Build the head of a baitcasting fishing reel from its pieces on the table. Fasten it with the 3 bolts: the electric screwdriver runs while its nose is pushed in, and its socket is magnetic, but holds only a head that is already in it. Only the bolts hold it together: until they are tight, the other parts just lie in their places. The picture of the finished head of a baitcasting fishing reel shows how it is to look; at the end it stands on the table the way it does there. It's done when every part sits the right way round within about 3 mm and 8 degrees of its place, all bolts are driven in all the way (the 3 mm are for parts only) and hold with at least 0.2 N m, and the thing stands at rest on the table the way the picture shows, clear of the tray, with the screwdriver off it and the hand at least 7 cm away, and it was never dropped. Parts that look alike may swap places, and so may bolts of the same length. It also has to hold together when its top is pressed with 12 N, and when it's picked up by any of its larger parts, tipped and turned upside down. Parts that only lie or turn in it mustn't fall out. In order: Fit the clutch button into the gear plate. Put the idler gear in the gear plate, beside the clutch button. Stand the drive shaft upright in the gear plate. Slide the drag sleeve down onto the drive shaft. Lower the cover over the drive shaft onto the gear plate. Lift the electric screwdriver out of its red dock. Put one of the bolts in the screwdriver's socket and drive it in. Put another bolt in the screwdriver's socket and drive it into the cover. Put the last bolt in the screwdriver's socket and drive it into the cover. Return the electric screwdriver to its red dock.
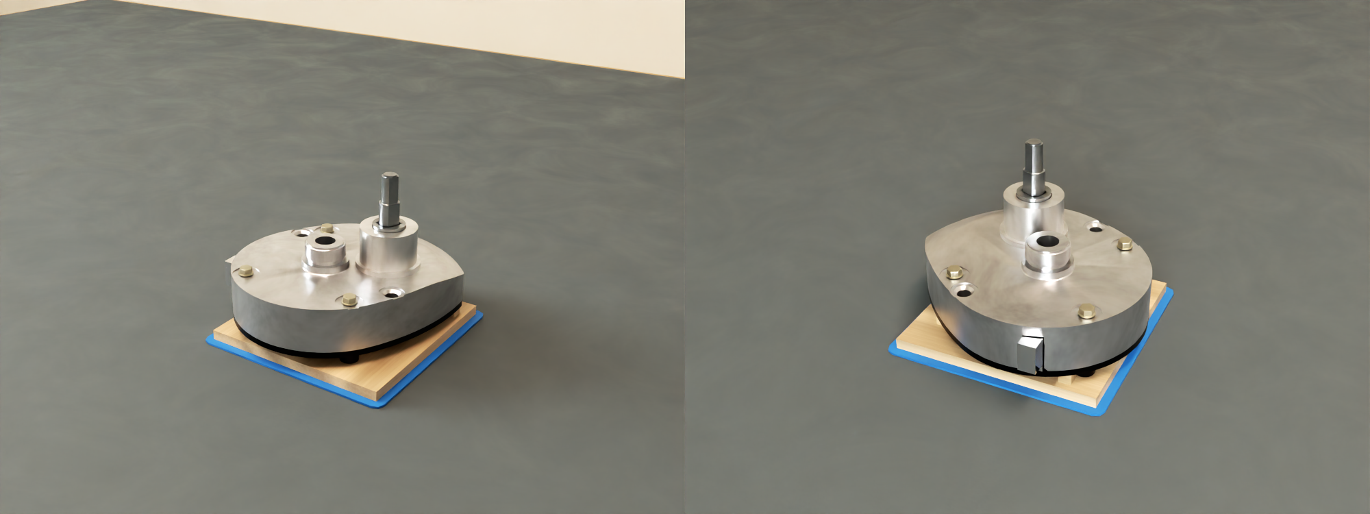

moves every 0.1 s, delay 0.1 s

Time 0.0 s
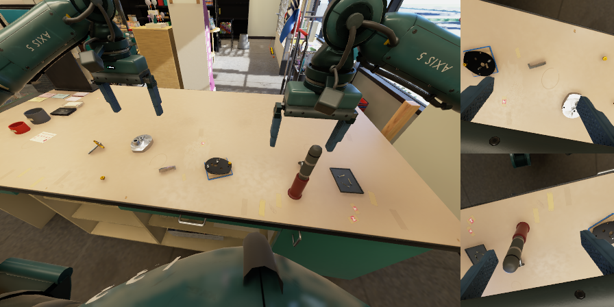C544 R539560318500600499401501514110e603531288 L439555349499600500401499514110e392533300

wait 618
L500500500500500500484
L500502500500498500500
L500505501500494500460e498497498
L499509502500489500464
L499513502500485500460e495495495
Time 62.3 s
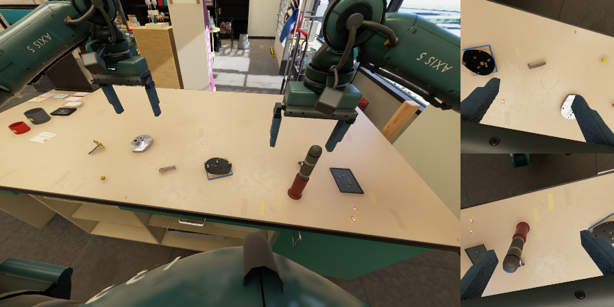C544 R539560318500600499401501514110e603530288 L439557349499600500400499510091e392533300

L498519502500480500460e494493493
L497521503500475500460
L497523502500473500466
L498524502500472500500
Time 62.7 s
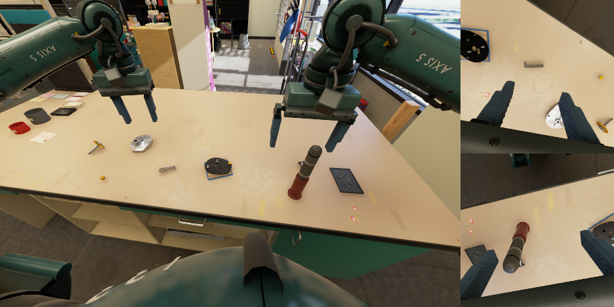C544 R539560318500600499401501514110e603531288 L438564350499600500402499481055e390531298

L498524502500472500500
L497524504500472500500e497505497
L497524504500471500500
L497523503500471500500
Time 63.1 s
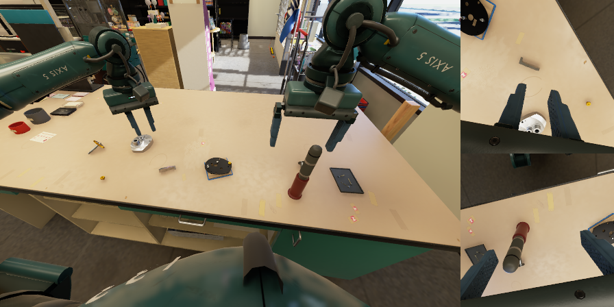C544 R539560318500600499401501514110e603531288 L437574351498600499418498442030e388534297

L497524503500472500500
L498525503500472500500
L498525503501472500500
L498525503500471500500
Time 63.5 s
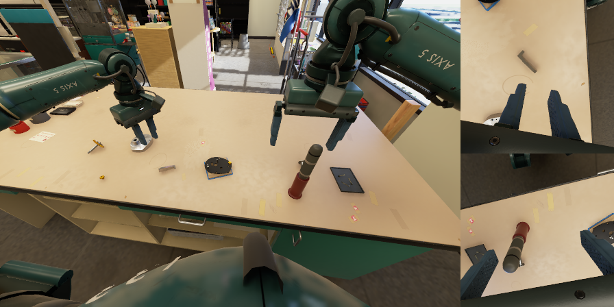C544 R539559318500600499401501514110e603530289 L436584352499600499450498413030e388537296

L497524504500471500500
L497524504500472500500
L498524504500472500500
L498524503500472500500
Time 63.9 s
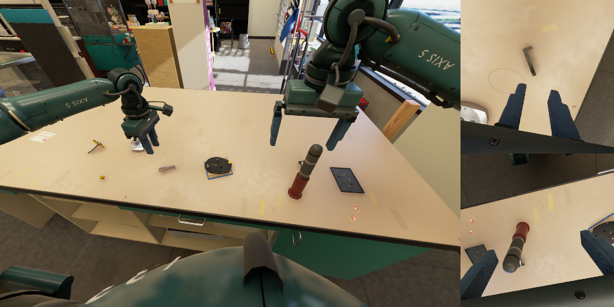C544 R539559318500600499401501514110e603530288 L435595354499600498491498400030e388541296

L498524503500473500500
L498524503500476500500e502504501
L498523503500480500500
L498522502500485500500
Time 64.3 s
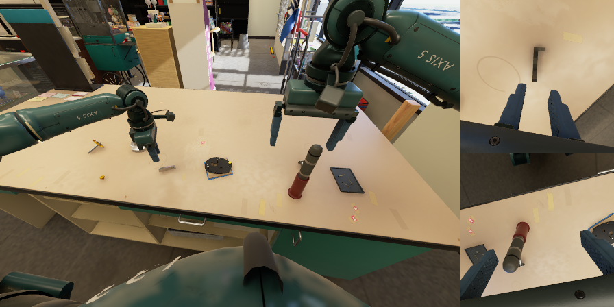C544 R539559318500600499401501514110e603530288 L434605355500600498530498405030e389544297

L499519501500491500500
L500513501501495500500
L501509500
L501505500
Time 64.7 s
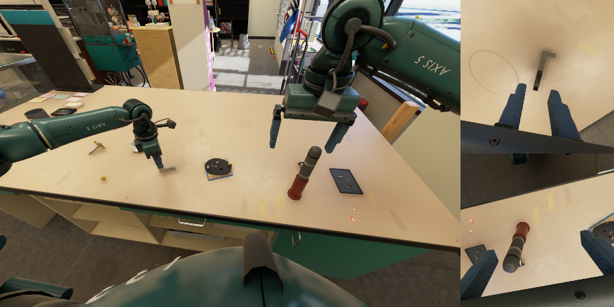C544 R538560319501600499401501514110e602530290 L432614357500600498545498411030e388547299

L501502500
hold
L500500500
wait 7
L500500500499500500495
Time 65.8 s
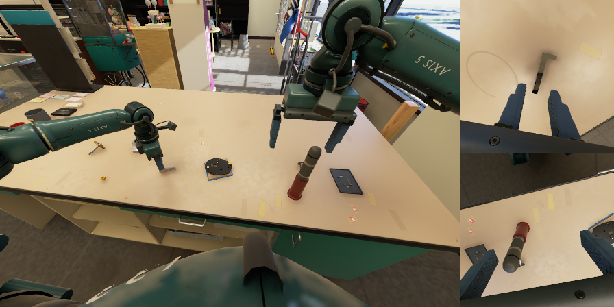C544 R538560319500600499401501514110e602530290 L432615357500600498545499411030e388548299

L500502500497500499500
L501504500496501498494
L501508500495501497500
L500511500496501498500
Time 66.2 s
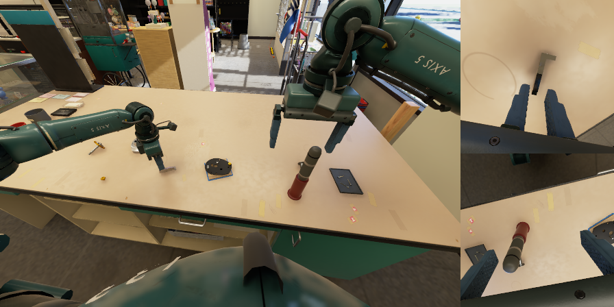C544 R538560319500600499401501514110e602530290 L432617357502600494544494411022e389548300

L501513499498500499500
L501513499
L500511500
L500508500
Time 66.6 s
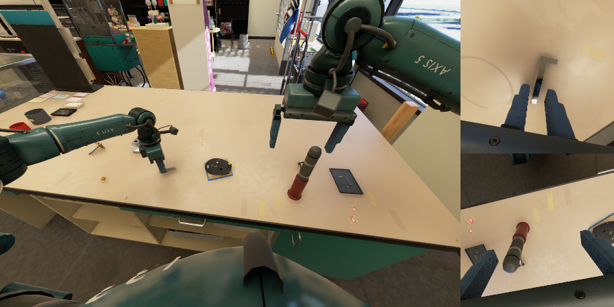C544 R538560319500600499401501514110e602530290 L433622357503600491544490411022e390550301

L500505500
hold
hold
L500500500500500500478
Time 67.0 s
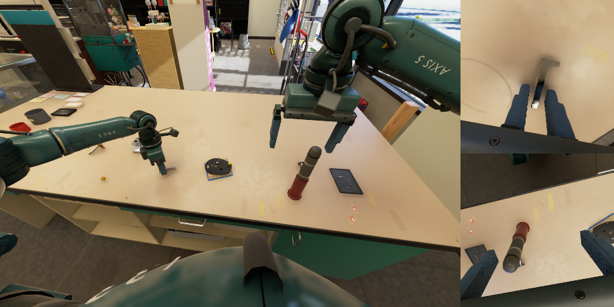C544 R538560319500600499401501514110e602530290 L433624357503600491544490411022e391551301

hold
hold
hold
hold
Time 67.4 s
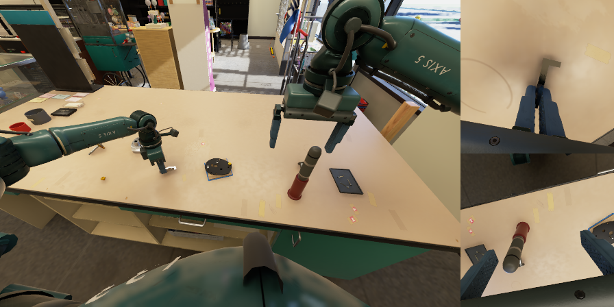C544 R538560319500600499401501514110e602530290 L433624357503600491544490411007e391551301

L500499500
L500497500
L500493500
L500488499
L500484500
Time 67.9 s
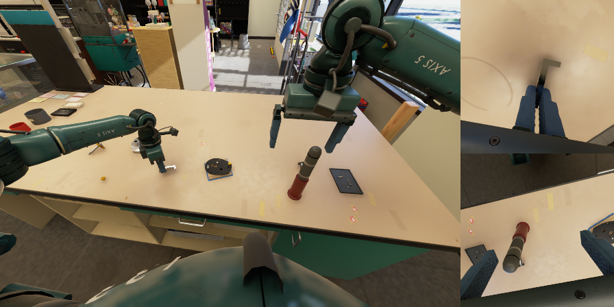C544 R538560319500600499401501514110e602530290 L433622357503600491544490411007e391551301

L500482501
L501485500
L501490500
L500495499
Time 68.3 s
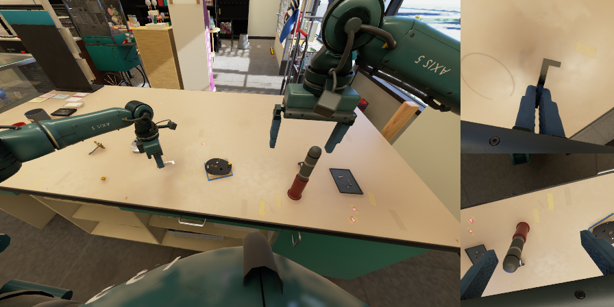C544 R538560319500600499401501514110e602530290 L433615357503600491544491411007e390549300

L500498500
hold
hold
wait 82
R500500500500500501477 L501499499499500499500
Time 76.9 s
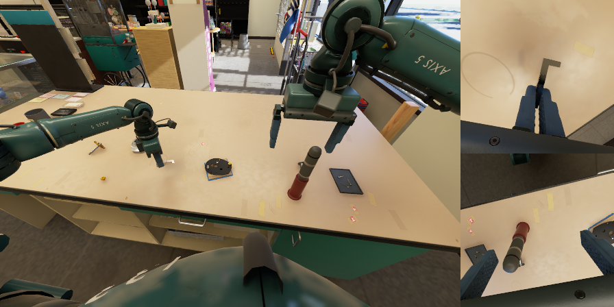C544 R538560319500600499401501514110e602530290 L433614357503600491544490411007e389548300

R499502500501501503500 L505498497497499498500
R497504500501503506460e508501493 L511496493495497497500
R495507499502504510460e514500488 L520492489491494494500e504500505
R493509499503506515460e520505484 L529488484487491490500
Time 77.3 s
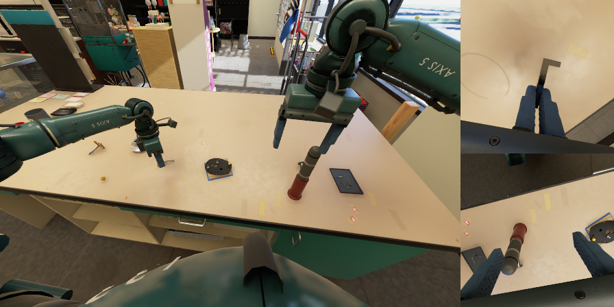C544 R537561319496600500401496516087e603530288 L435613355506599487546486412007e390549301

R490512500504508521460 L538484480483488487500
R489516500504509525460 L545484476480487485500
R489517499505510527462 L548482474479486484500
R489515499505511527500 L548479474479486484500
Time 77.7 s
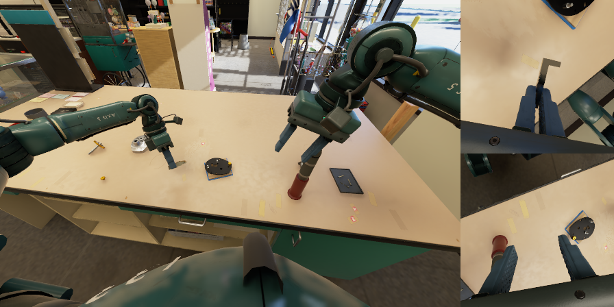C544 R535567318468594507409467526051e615538279 L452608345527590467554457428007e395550302

R488514499505511527500e524526463 L549479474478486483500
R488514500505510527500 L550480476478485483500
R489513500506510528500 L549479475478485483500
R490513500506511528500 L548478475479485483500
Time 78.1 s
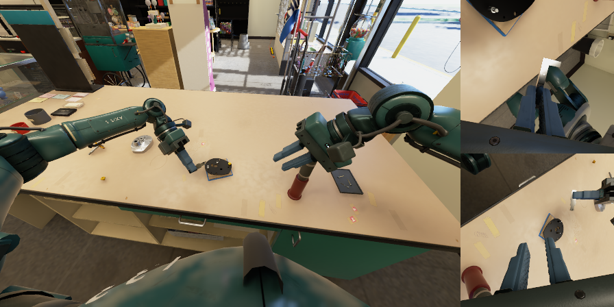C544 R528573319436574522435433535022e623549265 L472599336555567450552426458007e396554305

R491512500505511528500 L548477477479485483500
R491511499505510527500 L548478478478485483500
R492510499505510527500 L547479478478486484500
R493509499505509525500 L543480480480487485500
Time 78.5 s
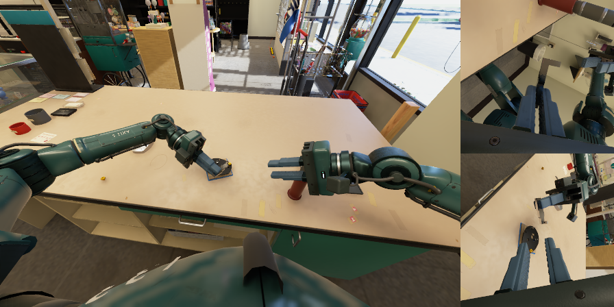C544 R523578319417541539473411536022e627558250 L493589325579533448537407496007e396562302

R495508500504508521500 L535483484484488487500
R496507501503507516500e490536483 L527487489487490489500
R497505500502505510500 L518491493491493493500
R499503500502503506500 L510495495495496496500
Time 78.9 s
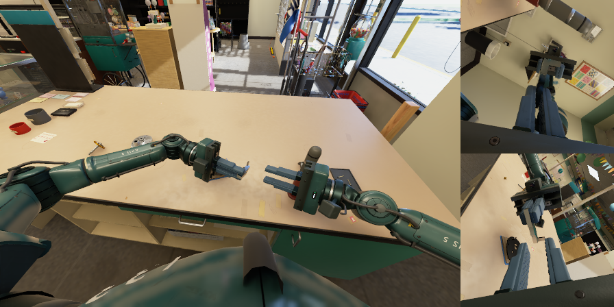C544 R521581319414511550507405532022e624571241 L508582318591505458517405525007e397571299

hold
R500501500500500501500 L501500499
hold
hold
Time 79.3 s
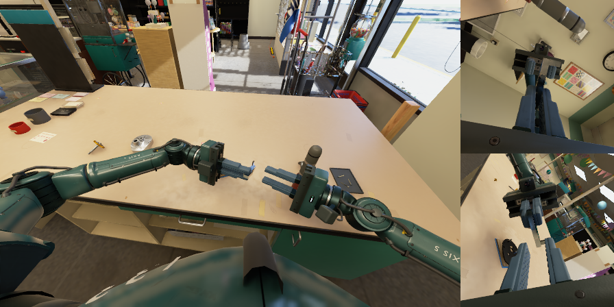C544 R522582317415505553513405530022e624578236 L512581315592500461512405530007e399573296

hold
B501502500
B505508500
B511516500
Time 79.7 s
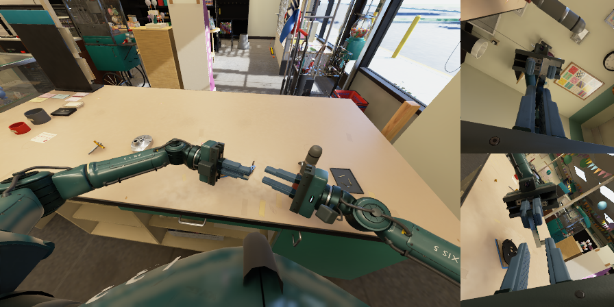C544 R522582317415505552513405530022e624578237 L512581316592500461512405530007e399573296

B516524500
B519529499
B520530499
B519527500
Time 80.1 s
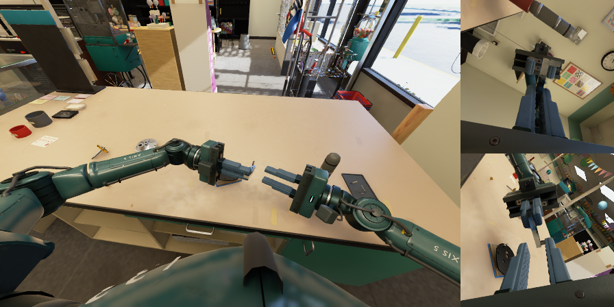C544 R519582324415505552513405530022e622578242 L509580322592500462512405530007e397573301

B515521500
B510514500
hold
hold
